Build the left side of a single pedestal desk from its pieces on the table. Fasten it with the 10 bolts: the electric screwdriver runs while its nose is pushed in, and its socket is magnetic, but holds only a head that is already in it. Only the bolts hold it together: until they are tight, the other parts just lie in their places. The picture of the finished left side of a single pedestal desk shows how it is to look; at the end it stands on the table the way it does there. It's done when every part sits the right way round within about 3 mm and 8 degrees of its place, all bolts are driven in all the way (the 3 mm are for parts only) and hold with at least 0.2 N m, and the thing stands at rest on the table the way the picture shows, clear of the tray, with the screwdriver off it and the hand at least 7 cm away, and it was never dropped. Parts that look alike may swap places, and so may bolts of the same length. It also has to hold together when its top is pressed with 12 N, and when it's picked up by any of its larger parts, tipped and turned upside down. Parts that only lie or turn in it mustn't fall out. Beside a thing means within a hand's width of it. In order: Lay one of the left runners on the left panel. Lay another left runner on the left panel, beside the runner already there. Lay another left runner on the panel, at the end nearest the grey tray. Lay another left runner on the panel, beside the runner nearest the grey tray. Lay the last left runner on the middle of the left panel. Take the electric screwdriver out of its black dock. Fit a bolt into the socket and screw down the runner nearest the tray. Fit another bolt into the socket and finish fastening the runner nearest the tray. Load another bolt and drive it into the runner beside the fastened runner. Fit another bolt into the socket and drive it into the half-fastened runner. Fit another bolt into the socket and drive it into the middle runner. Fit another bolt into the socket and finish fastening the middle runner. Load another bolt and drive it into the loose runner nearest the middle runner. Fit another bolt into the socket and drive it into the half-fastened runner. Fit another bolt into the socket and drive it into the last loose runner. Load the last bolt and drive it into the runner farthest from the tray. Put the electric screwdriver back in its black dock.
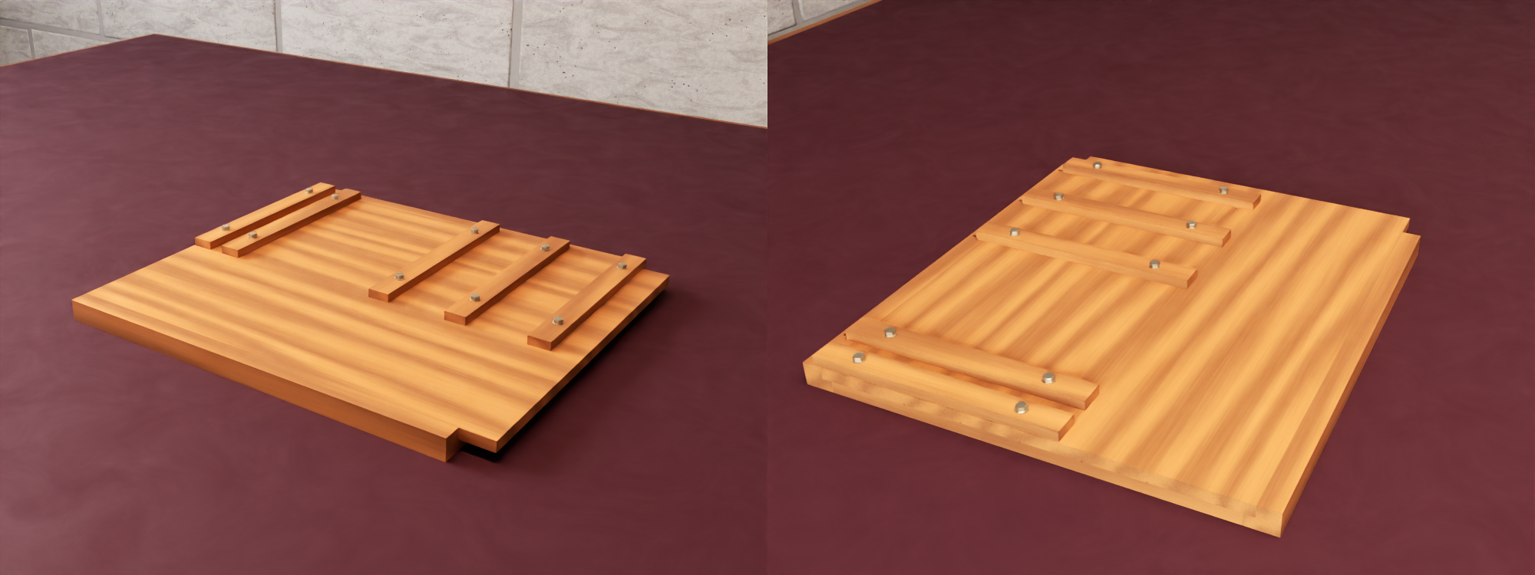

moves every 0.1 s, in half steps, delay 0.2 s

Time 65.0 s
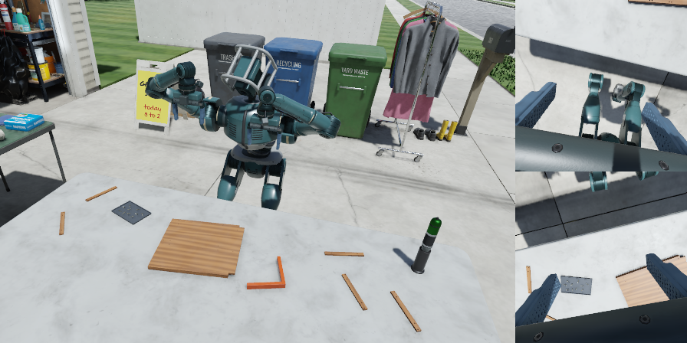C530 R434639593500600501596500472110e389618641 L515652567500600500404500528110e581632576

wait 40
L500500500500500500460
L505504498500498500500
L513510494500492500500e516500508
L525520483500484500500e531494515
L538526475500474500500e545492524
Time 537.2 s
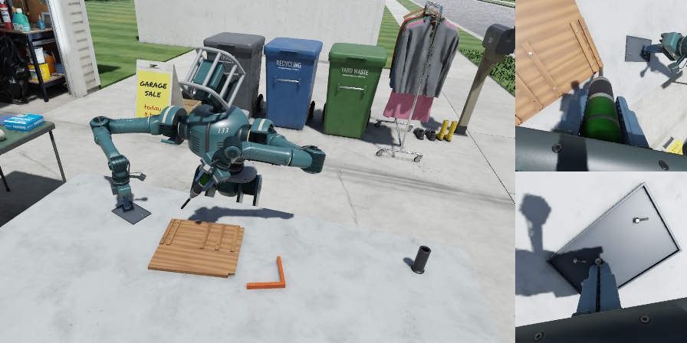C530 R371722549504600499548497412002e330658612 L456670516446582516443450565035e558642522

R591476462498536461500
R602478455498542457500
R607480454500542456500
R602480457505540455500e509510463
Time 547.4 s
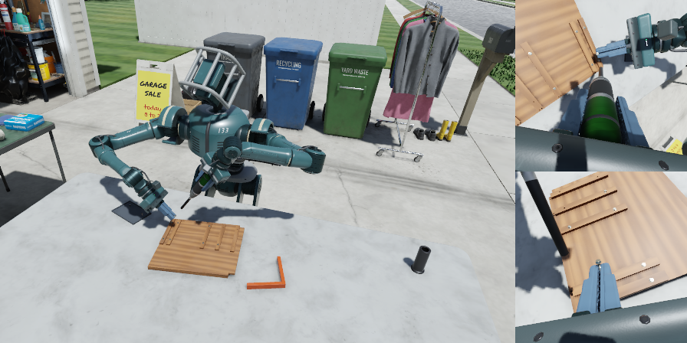C530 R429710519569570480472501404001e339667584 L456670516445582516443450565035e558642521

R507496522
R504496512
R502498505
hold
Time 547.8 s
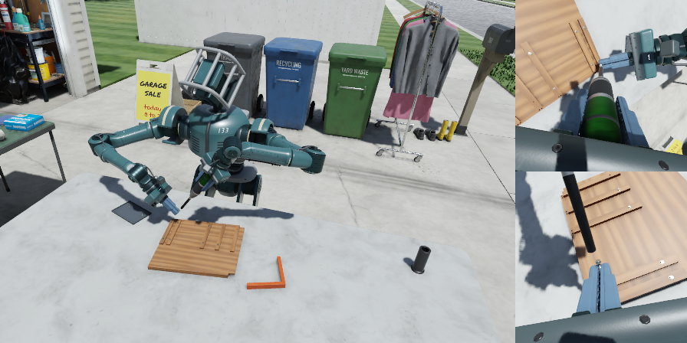C530 R430709525569570480472501404001e338667586 L456670516445582516443450565035e558642521

hold
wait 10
R503496499
R505494498
R505492498
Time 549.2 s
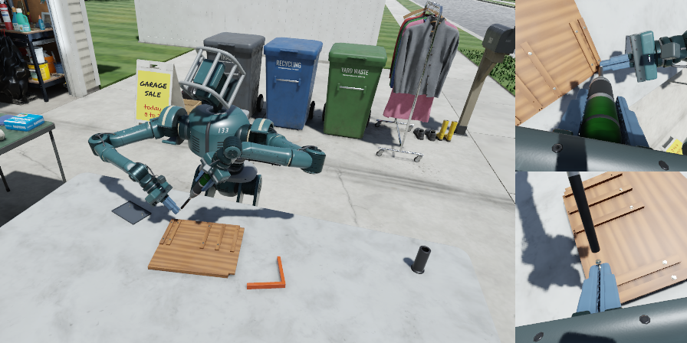C530 R431708525569570481472501404001e338667586 L456670516445582516443450565035e558642521

R505490498
R504490499
R504492499
R503494499
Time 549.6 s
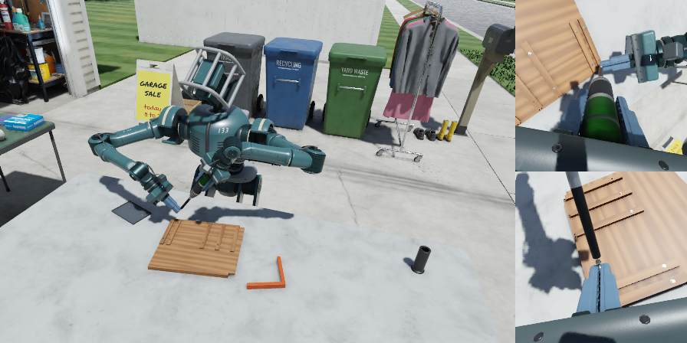C530 R432707525569570481472501404001e338666585 L456670516445582516443450565035e558642521

R503496499e499490496 L500498500500498500500
R504496499 L500498500504492499500
R504494499 L502498501512482496500
L502496501525462494500
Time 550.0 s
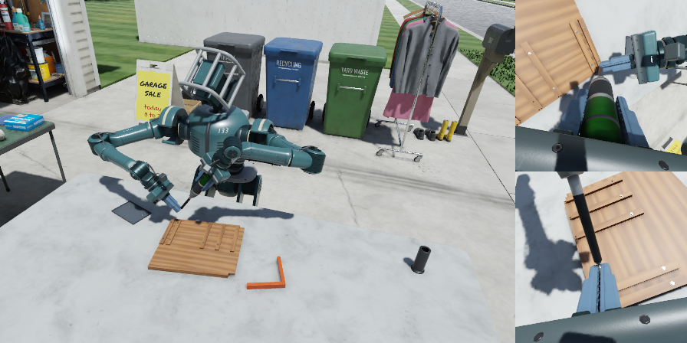C530 R433706524569570481472501404001e338665584 L456670516445582516442449563035e558643522

L500500500535446491500e504484506
L500500500540440488500
L500500500542438487500
L502500501542438489500
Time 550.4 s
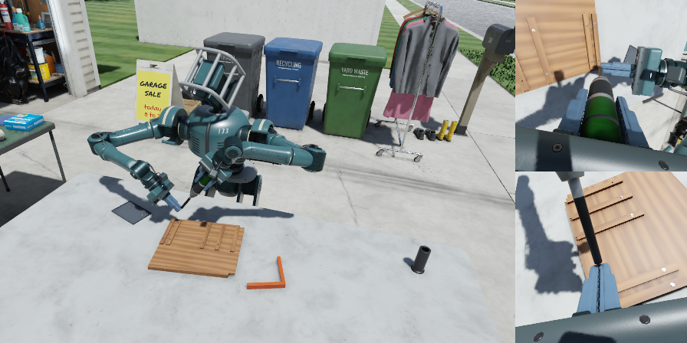C530 R433705524569570481472501404001e338664584 L456670516445582516422443526035e558640522

L502500501542436489500
L500500500542438489500e502484505
L501500498540440488500
L501498498536446489500
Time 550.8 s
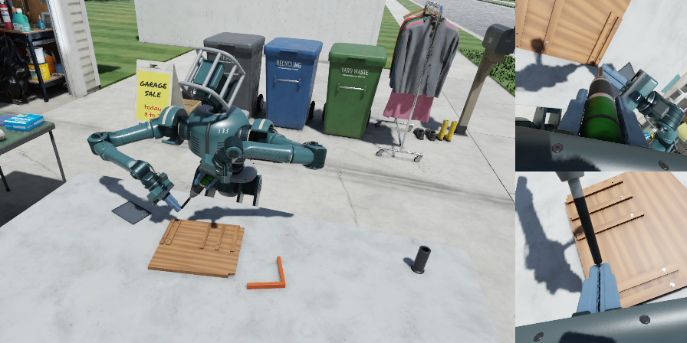C530 R433705524569570481472501404001e338664584 L457671516445582516418451471035e559638523

L502500501528456493500
R502498501 L500498500516476495500
L500498500504492499500
hold
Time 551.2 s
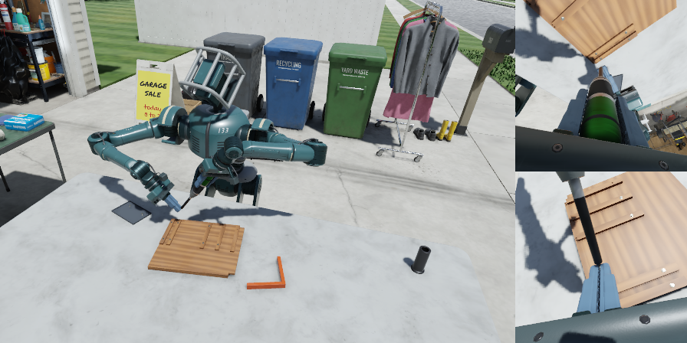C530 R433705524569570481472501404001e338664584 L457671517445582516429465439035e559636524

hold
hold
hold
hold
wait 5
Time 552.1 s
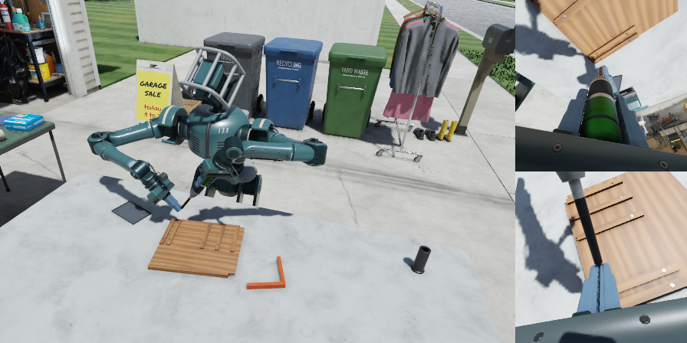C530 R433705524569570481472501404001e338664584 L457671517445582516429465439035e559636524

hold
R500502500500500500514
R500502500500500500511
hold
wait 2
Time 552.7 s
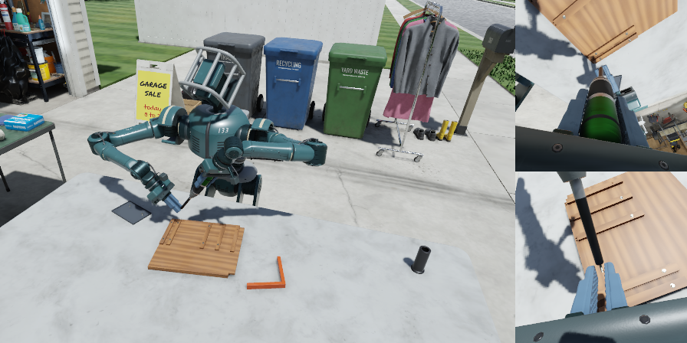C530 R433705524569570481472501404012e338664584 L457671516445582516430465438035e559636524

L503494499
L504490499
R499498502 L511488499499502497500
R497496503 L517486500496506494500
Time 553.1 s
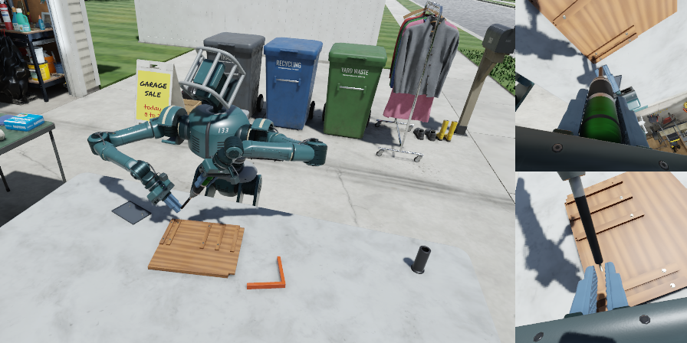C530 R433705524569570481472501404012e338664584 L457670516445582516430465438035e559636524

R493492502 L525486502489514490500
R492490504 L532486505482522483500
R499496504 L537492509477532473500e485470501
R510506501499500502488 L539496509473538468500
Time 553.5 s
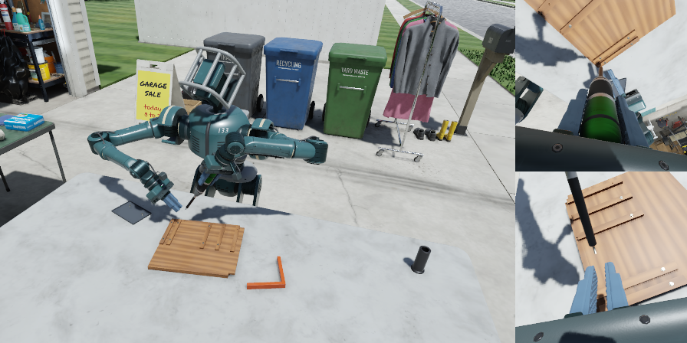C530 R432704525569570481472501404012e338663585 L462668517454587514421467448035e559634525

R528522499 L541502510472544463500
R545538498 L543504510475548462500
R554552497 L539508509481544464500
R554558497 L532510507485536470500
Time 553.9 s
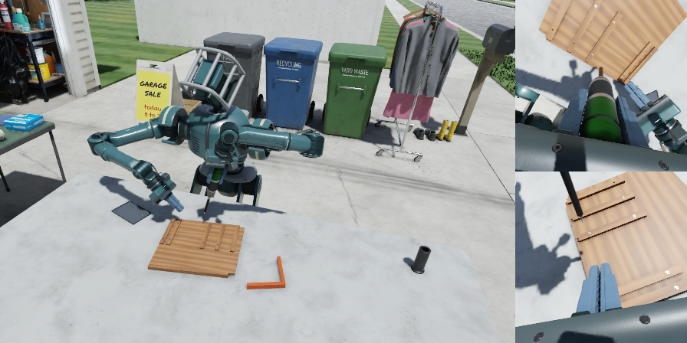C530 R437708525568570481472500404000e340665581 L471668519482598506403483481035e554627524

R543552498499502502500 L522512503490524480500e486486497
R528544499 L514512503496514488500
R513534498 L506508502
R505528498 L499506502501502498500
